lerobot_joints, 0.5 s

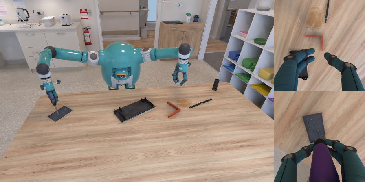R joints 72 110 -43 97 106 -85 -29, 459 -501 909, 5 0 -100, 74 67 4, 24, tips 0 -20 144, 12 22 146, -12 20 146. L joints 113 86 -58 86 -78 111 54, 522 379 1022, 0 0 -100, 91 41 0, 24, tips 0 21 145, 12 -20 147, -12 -20 147. Torso joints 366. Base. Camera 1442 -44 1586, -83 12 -55, 14 99 0
{"right_j1.pos": 71.8, "right_j2.pos": 109.7, "right_j3.pos": -43.4, "right_j4.pos": 97.2, "right_j5.pos": 106.2, "right_j6.pos": -84.6, "right_j7.pos": -28.6, "right_grip.pos": 19, "right_thumb_x.pos": 0.0, "right_thumb_y.pos": -19.7, "right_thumb_z.pos": 143.6, "right_index_x.pos": 11.5, "right_index_y.pos": 22.2, "right_index_z.pos": 145.9, "right_middle_x.pos": -11.5, "right_middle_y.pos": 20.3, "right_middle_z.pos": 145.7, "left_j1.pos": 113.1, "left_j2.pos": 86.3, "left_j3.pos": -57.7, "left_j4.pos": 86.5, "left_j5.pos": -78.5, "left_j6.pos": 111.4, "left_j7.pos": 54.3, "left_grip.pos": 19, "left_thumb_x.pos": 0.0, "left_thumb_y.pos": 20.9, "left_thumb_z.pos": 145.3, "left_index_x.pos": 11.5, "left_index_y.pos": -20.0, "left_index_z.pos": 146.5, "left_middle_x.pos": -11.5, "left_middle_y.pos": -19.8, "left_middle_z.pos": 146.7, "t1.pos": 366.1, "forward.pos": 0.0, "left.pos": 0.0, "turn_left.pos": 0.0}

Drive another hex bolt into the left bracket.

{"right_j1.pos": 70.8, "right_j2.pos": 110.8, "right_j3.pos": -44.0, "right_j4.pos": 100.4, "right_j5.pos": 106.6, "right_j6.pos": -82.3, "right_j7.pos": -26.8, "right_grip.pos": 7, "right_thumb_x.pos": 0.0, "right_thumb_y.pos": 6.3, "right_thumb_z.pos": 131.5, "right_index_x.pos": 11.5, "right_index_y.pos": -1.6, "right_index_z.pos": 136.6, "right_middle_x.pos": -11.5, "right_middle_y.pos": -0.9, "right_middle_z.pos": 136.7, "left_j1.pos": 113.1, "left_j2.pos": 86.3, "left_j3.pos": -57.7, "left_j4.pos": 86.5, "left_j5.pos": -78.5, "left_j6.pos": 111.4, "left_j7.pos": 54.2, "left_grip.pos": 19, "left_thumb_x.pos": 0.0, "left_thumb_y.pos": 21.6, "left_thumb_z.pos": 145.4, "left_index_x.pos": 11.5, "left_index_y.pos": -20.1, "left_index_z.pos": 146.5, "left_middle_x.pos": -11.5, "left_middle_y.pos": -20.6, "left_middle_z.pos": 146.8, "t1.pos": 366.2, "forward.pos": 0.0, "left.pos": -0.1, "turn_left.pos": 0.0}
